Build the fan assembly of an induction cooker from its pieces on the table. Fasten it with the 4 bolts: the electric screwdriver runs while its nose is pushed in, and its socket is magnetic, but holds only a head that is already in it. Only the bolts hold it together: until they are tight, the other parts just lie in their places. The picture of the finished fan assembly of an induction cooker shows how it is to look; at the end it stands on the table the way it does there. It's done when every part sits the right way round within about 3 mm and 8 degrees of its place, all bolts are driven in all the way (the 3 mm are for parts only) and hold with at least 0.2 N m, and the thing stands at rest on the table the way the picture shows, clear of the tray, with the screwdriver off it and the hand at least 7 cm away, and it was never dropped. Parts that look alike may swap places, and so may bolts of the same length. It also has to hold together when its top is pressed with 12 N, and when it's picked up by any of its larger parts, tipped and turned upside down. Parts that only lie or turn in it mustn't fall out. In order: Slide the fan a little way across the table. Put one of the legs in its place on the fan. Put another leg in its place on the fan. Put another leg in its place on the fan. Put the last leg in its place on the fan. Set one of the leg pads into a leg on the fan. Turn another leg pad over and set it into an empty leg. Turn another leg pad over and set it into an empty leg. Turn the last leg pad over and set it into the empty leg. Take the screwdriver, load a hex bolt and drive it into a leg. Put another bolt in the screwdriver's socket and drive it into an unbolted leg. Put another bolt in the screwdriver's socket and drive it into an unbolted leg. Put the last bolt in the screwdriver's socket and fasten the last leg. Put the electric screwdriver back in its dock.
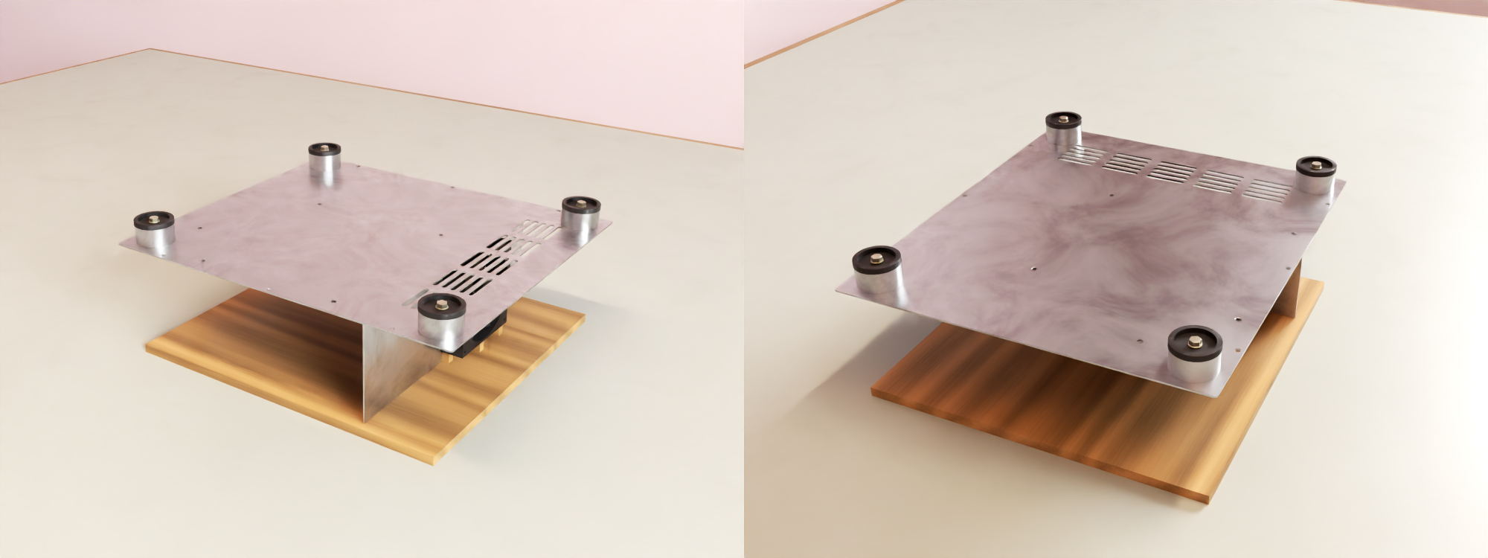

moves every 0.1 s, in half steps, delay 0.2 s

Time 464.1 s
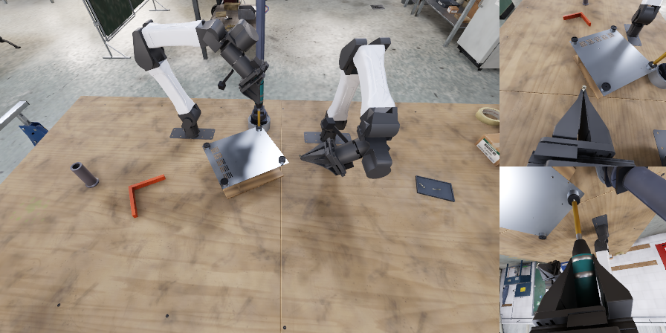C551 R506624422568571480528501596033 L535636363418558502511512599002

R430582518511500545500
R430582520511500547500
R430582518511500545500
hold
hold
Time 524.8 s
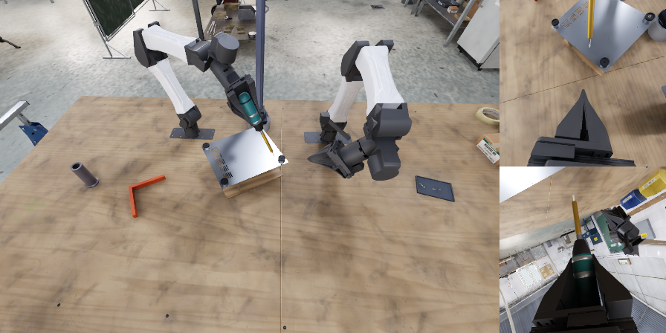C551 R504612379553537424584474547033 L546637361436577505544531584000

R551438490495474513500 L614526492474512479500
R553438488498474514500 L616524491478514478500
R553440486497474512500 L614524492481514478500
R553444486497474510500 L616524493483514476500
R549448487497474508500 L616526491485514475500
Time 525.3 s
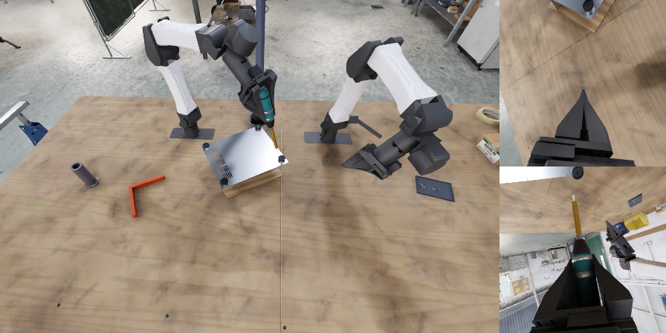C551 R513609379558555440576490565033 L573643359450586492558540570000

R543454487497476508500 L614526490487516475500
R539460488496478504500 L614528494489516477500
R535466488498482502500 L617528499491516477500
R531474491498486500500 L619528499493516477500
R529478491496488496500 L618526497493518475500
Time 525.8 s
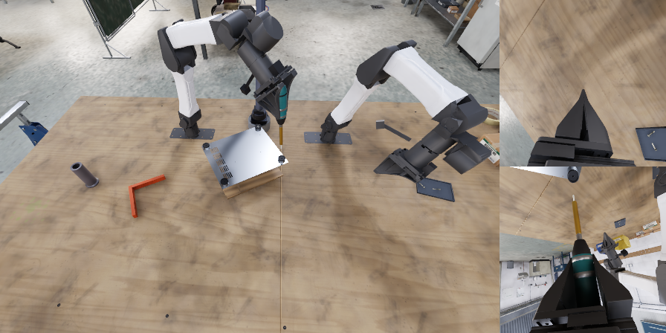C551 R521607379559567455562497578033 L600649358466593488574535558000

R523476493491492491500 L616526497495518474500
R519472492491494487500 L617526499497516476500
R515472490 L616526497500516478500
R515474494 L616524497500518478500
L612524498502518478500
